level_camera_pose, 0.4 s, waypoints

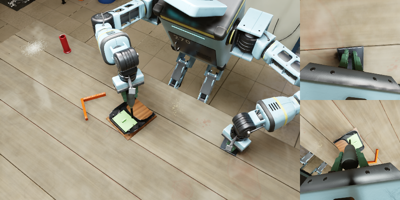R -87 814 626, 0 100 0, -89 0 -45, 37. L 359 1046 505, -1 100 -1, -63 0 78, 12. Base. Camera 1062, -1 80 60, 100 1 0
R478704407500600500411500455037 L590761376499600499437500578012 B500500500

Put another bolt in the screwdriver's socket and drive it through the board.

R478703407500600499411500455000 L592759377499600500444500583017
